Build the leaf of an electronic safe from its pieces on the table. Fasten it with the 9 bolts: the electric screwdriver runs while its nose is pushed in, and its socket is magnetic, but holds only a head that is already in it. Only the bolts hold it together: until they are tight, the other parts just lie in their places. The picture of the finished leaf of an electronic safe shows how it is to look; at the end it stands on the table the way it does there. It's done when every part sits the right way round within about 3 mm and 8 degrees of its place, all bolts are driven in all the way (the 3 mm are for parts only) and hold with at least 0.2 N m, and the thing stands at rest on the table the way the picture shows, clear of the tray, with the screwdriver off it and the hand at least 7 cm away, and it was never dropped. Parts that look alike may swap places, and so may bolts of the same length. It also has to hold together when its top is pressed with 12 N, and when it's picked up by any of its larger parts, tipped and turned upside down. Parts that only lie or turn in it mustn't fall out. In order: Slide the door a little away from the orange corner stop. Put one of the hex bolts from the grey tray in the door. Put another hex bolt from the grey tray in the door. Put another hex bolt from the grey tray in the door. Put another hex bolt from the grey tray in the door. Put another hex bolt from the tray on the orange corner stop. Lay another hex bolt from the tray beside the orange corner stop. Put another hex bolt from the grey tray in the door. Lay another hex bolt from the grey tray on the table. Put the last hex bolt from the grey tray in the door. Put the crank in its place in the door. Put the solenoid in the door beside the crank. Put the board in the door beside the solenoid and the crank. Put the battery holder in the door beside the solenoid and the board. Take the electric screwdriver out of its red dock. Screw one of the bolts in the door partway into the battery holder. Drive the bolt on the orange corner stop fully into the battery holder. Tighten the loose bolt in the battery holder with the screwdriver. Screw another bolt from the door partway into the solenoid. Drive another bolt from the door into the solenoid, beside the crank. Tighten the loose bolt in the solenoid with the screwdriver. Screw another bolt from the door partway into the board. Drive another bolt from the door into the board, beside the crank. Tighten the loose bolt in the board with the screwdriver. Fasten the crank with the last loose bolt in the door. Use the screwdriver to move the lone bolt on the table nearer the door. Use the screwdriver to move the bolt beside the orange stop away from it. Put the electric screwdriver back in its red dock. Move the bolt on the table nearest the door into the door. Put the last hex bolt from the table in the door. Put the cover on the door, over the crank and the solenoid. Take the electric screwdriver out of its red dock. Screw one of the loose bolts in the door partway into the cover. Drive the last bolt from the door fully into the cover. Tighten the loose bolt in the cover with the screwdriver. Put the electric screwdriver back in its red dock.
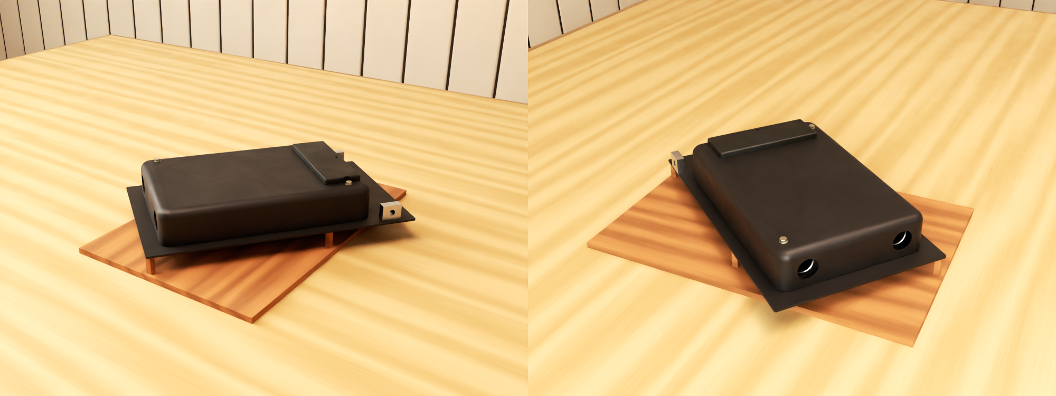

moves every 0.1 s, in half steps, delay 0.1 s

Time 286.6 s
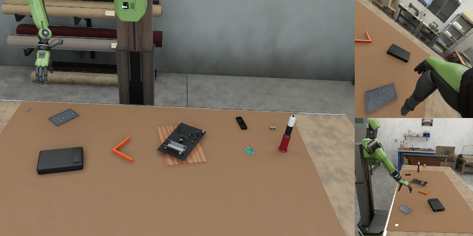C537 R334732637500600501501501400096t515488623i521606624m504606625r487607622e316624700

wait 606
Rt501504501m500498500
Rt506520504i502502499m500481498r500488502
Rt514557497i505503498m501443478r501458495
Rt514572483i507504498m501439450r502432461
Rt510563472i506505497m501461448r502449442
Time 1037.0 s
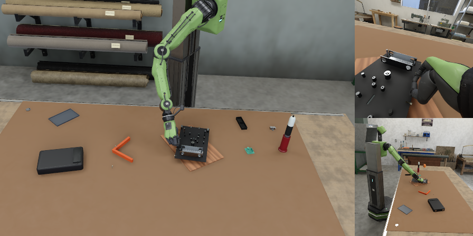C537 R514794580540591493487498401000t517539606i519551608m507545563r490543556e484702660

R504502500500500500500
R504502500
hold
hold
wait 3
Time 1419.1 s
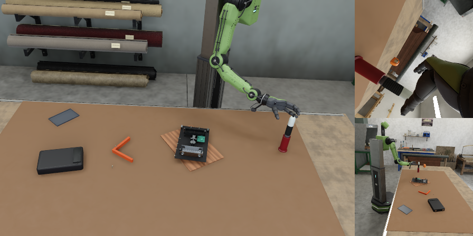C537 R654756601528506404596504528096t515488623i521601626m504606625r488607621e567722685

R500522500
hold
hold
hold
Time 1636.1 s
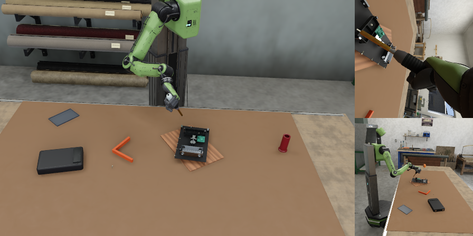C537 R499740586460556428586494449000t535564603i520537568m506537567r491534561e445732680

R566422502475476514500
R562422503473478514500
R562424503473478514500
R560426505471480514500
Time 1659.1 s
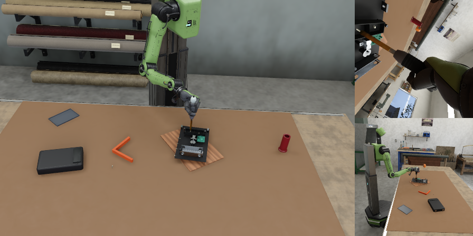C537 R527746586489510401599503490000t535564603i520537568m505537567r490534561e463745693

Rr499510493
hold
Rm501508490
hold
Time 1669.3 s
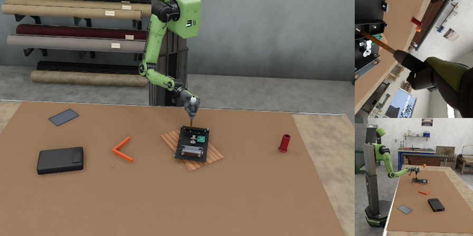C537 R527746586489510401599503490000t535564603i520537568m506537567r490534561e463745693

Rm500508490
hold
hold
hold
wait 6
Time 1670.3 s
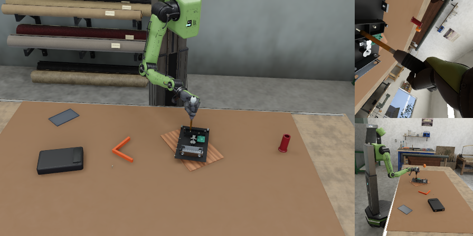C537 R527746586489510401599503490000t535564603i520537568m506537567r490534561e463745693

hold
Rr500510492
hold
Rm499508490
hold
Ri500507490
hold
R498500504m500508490
R496502504
R494502501
R496502502i501507490
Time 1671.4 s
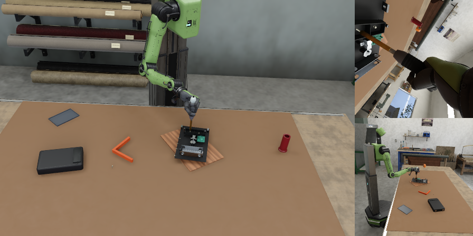C537 R526746586490510401599503490000t535564603i519537568m505537567r491534561e463744693

R500502502r499509493
Rm501508490
hold
R500498504i502507490
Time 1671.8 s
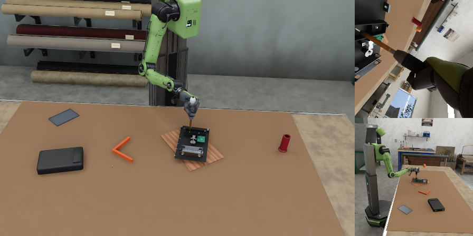C537 R526747586489510401599503490000t535564603i520537568m505537567r491534561e463745693

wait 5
Rr499510493
Rm500508490
hold
hold
Ri501507489
hold
hold
hold
R500500502m499508490
R502502502
hold
hold
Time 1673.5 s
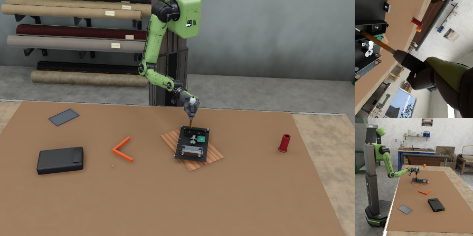C537 R526747586490510401599503490000t535564603i520537568m505537567r491534561e463745693

R500500504
hold
R500502504m500508490
R500502502
Ri500507490
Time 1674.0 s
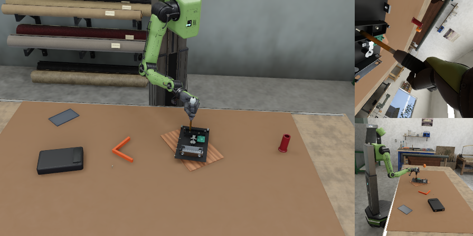C537 R526747586490510401599503490000t535564603i520537568m505537567r491534561e463745693

Rm501508490
Rr499509492
R502500502
hold
R500500502i501507490
hold
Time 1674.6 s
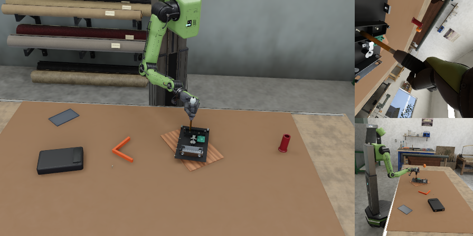C537 R526747586490511401599503490000t535564603i519537568m506537567r490534561e463745693

hold
Ri502507490
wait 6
Rr499510493
Rm500508489
hold
hold
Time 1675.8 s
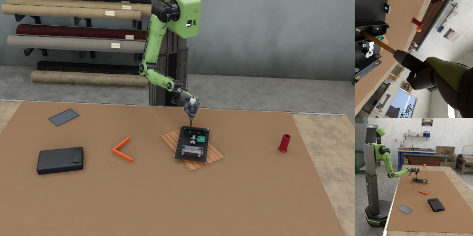C537 R526747586490511401599503490000t535564603i520537568m506537567r490534561e463745693

Ri501507490
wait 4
R500498502m500509490
R500496502
R500492500
R500488500
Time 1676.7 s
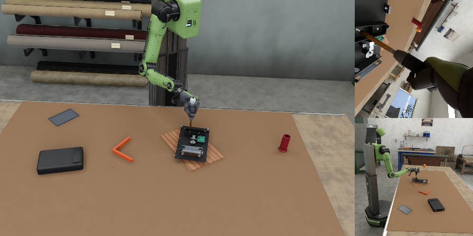C537 R526747586489511401599503490000t535564603i520537568m505537567r490534561e463745693

R500486500
R500490502
R498496502
hold
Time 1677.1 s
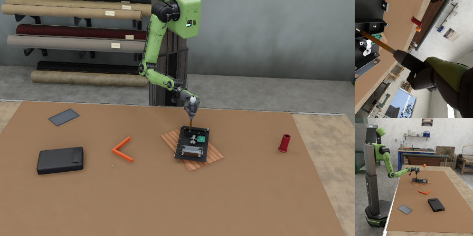C537 R526745586489510401599503490000t535564603i520537568m505537567r490534561e463744693

hold
R500500504
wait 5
Ri500507489
hold
Rr500510493
hold
hold
Ri501507490
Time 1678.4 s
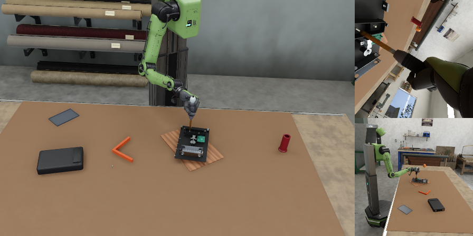C537 R526746586489510401599503490000t535564603i519537568m505537567r491534561e462744693

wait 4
Ri502507489
Rr499509492
hold
hold
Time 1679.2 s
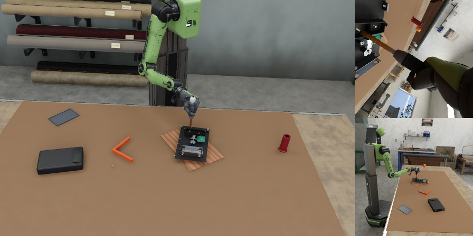C537 R526746586489510401599503490000t535564603i520537568m505537567r491534561e462744693

hold
hold
Rr499510493
Ri501507490
hold
Rm499508490
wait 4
Rm500508490
hold
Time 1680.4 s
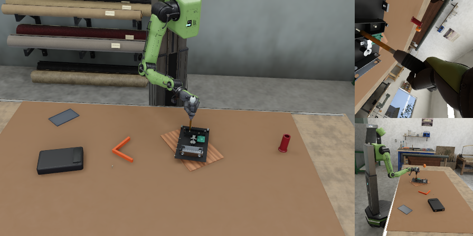C537 R526746586489510401599503490000t535564603i520537568m505537567r491534561e462744693

hold
hold
Rm501508490
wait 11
Rm500508490
Ri500507490
hold
hold
hold
Ri501507490
hold
hold
hold
Rm499508490
hold
Ri502507490r498509492
hold
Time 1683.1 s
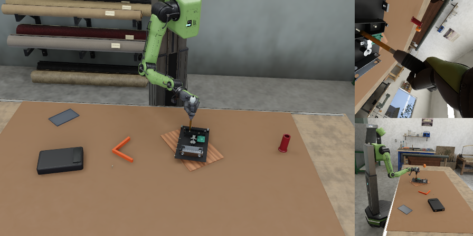C537 R526746586489510401599503490000t535564603i520537568m505537567r490534561e462744693

hold
Rm500509490
Rr500510493
Rm501509490
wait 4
Ri501507490
hold
hold
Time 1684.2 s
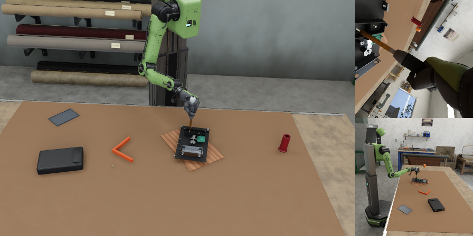C537 R526746586489510401599503490000t535564603i520537568m506537567r491534561e462744693

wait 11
Ri500507490m499508490
hold
hold
hold
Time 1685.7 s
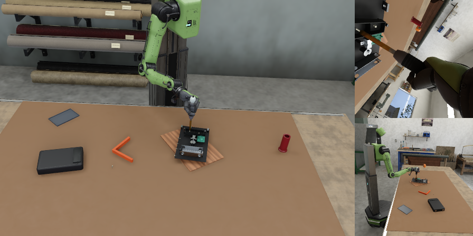C537 R526746586489510401599503490000t535564603i519537568m505537567r491534561e462744693

hold
Ri501507489m500508490
hold
Rm501508490
hold
Ri502507490
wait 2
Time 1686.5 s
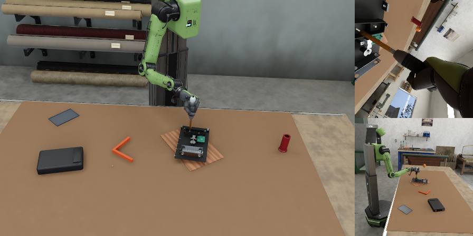C537 R526746586489510401599503490000t535564603i520537568m506537567r491534561e462744693

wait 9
Rm500508490
Ri501507489
hold
hold
hold
hold
hold
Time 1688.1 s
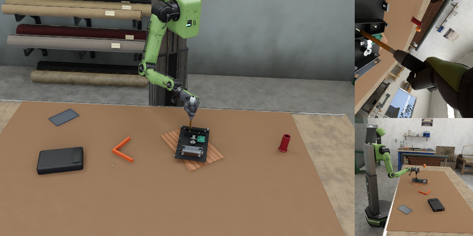C537 R526746586489510401599503490000t535564603i520537568m506537567r491534561e462744693

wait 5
Ri500507490m499508490
hold
hold
hold
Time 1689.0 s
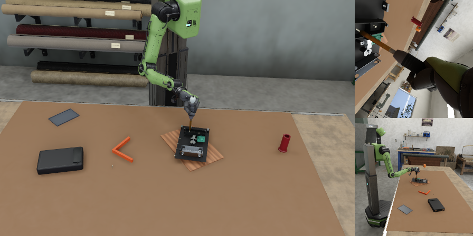C537 R526746586489510401599503490000t535564603i519537568m505537567r491534561e462744693

Rm500508490
Ri501507490
R502502502
R504504502m501508490
R504504502i502507490
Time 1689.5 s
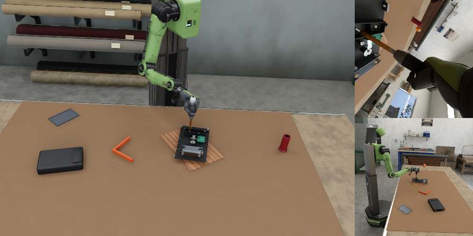C537 R526746586489510401599503490000t535564603i519537568m505537567r491534561e463744693

R502502504
R500502504
hold
hold
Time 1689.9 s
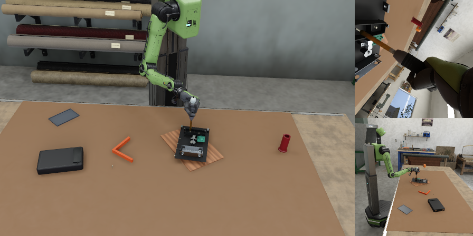C537 R527747586489510401599503490000t535564603i520537568m506537567r491534561e463745693

hold
hold
hold
hold
hold
Rr499509492
hold
hold
Ri501507490m500508490
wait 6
R498500502
Rr499510493
Rm499508490
hold
hold
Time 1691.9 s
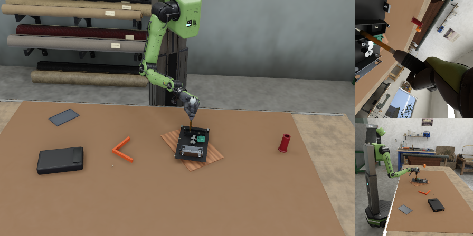C537 R526747585489510401599503490000t535564603i520537568m505537567r490534561e463745693

hold
hold
Rm500508490
hold
hold
Ri500507489m501508490
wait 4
Ri501507490
hold
hold
hold
R500500504i502507490
R500502504
hold
R498500502
R498500504
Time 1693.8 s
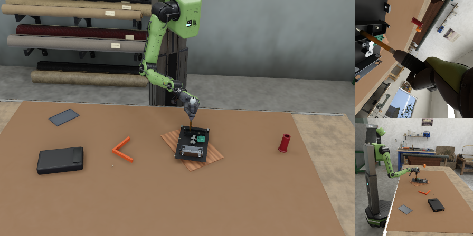C537 R526747586490510401599503490000t535564603i520537568m506537567r490534561e463745693

R498500502
Rm500508489r500510493
hold
hold
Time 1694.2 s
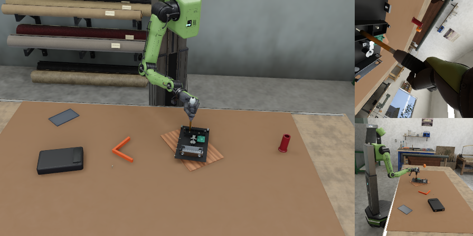C537 R526747585489510401599503490000t535564603i520537568m506537567r491534561e463745693

R502500502
R502502502
Ri501507489
R500504502
Rr499509492
hold
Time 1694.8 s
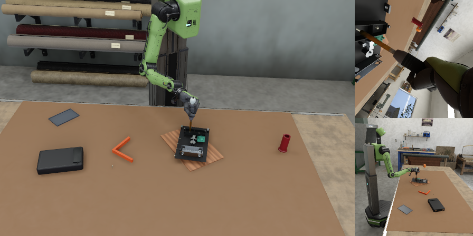C537 R526747586490510401599503490000t535564603i520537568m506537567r491534561e463745693

hold
Rm499509490
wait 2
Rr499510493
Rm500509490
hold
Rm501509490
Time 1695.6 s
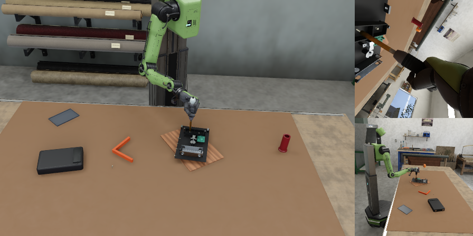C537 R526747586490511401599503490000t535564603i520537568m505537567r490534561e463745693

hold
Ri501507490
hold
hold
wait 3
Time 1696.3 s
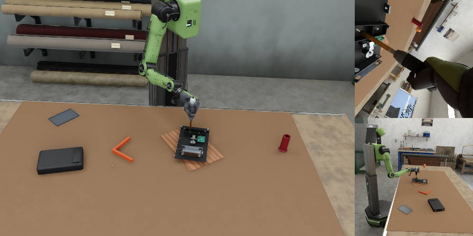C537 R526747586490511401599503490000t535564603i520537568m506537567r490534561e463745693

R498502498
R498500500
R500496500
R500490500
R500486500
R500486502
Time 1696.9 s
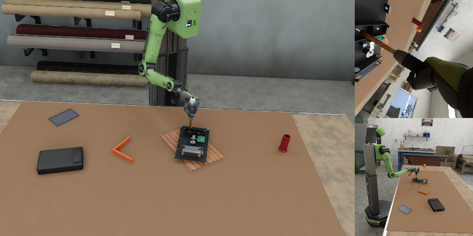C537 R526747586489511401599503490000t535564603i520537568m506537567r490534561e462744693

R500494502r499510493
R500500502
hold
R500500502
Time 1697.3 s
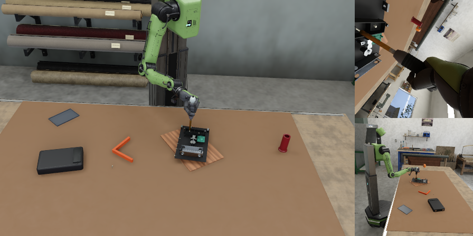C537 R526746586489510401599503490000t535564603i520537568m506537567r490534561e462744693

hold
hold
hold
hold
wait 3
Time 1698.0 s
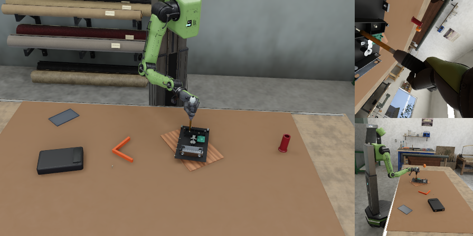C537 R526746585489510401599503490000t535564603i520537568m506537567r490534561e462744693

Rm500509490
hold
hold
hold
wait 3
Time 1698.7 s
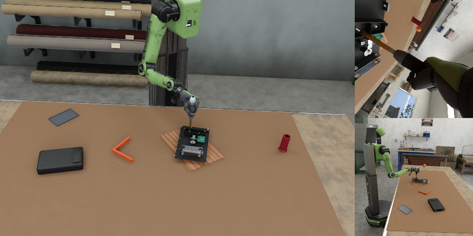C537 R526746585489510401599503490000t535564603i520537568m506537567r490534561e462744693

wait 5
Rm499508490
hold
hold
hold
Rm500508490r500509492
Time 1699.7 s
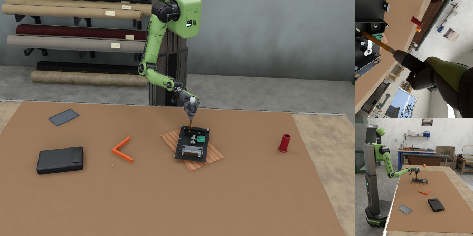C537 R526746585489510401599503490000t535564603i520537568m505537567r490534561e462744693

hold
hold
hold
Rm501508490
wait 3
Rr499510493
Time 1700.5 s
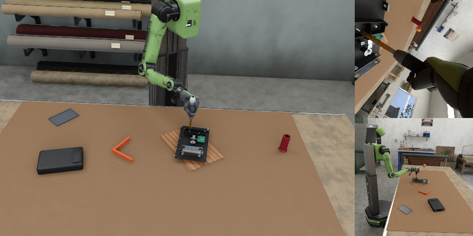C537 R526746585489510401599503490000t535564603i520537568m506537567r491534561e462744693

hold
hold
hold
hold
hold
Rm500508490
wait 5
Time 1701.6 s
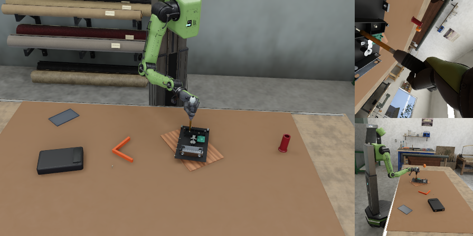C537 R526746585489510401599503490000t535564603i520537568m506537567r491534561e462744693

hold
hold
Rm499508489
Rr498509492
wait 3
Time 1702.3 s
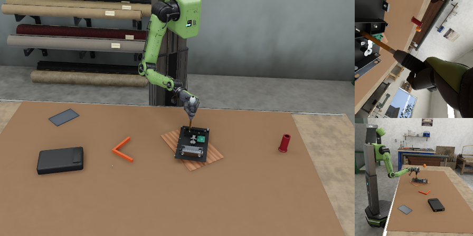C537 R526746585489510401599503490000t535564603i520537568m505537567r490534561e462744693

hold
Rm501509490r500510493
hold
hold
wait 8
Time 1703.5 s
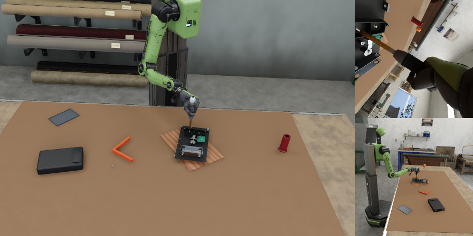C537 R526746585489510401599503490000t535564603i520537568m506537567r491534561e462744693

hold
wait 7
Rm500509490
hold
hold
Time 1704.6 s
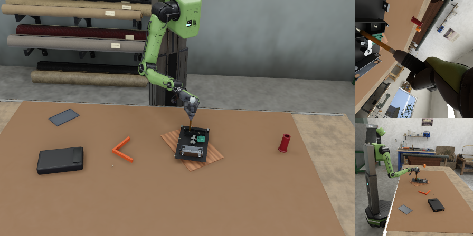C537 R526746585489510401599503490000t535564603i520537568m506537567r491534561e462744693

hold
hold
hold
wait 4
Rm499508490
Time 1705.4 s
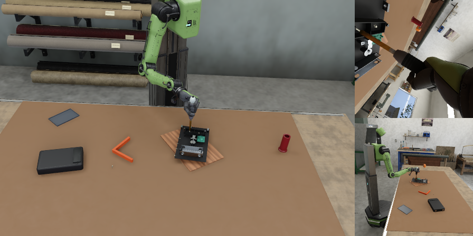C537 R526746585489510401599503490000t535564603i520537568m506537567r491534561e462744693

hold
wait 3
Rm500508490
hold
hold
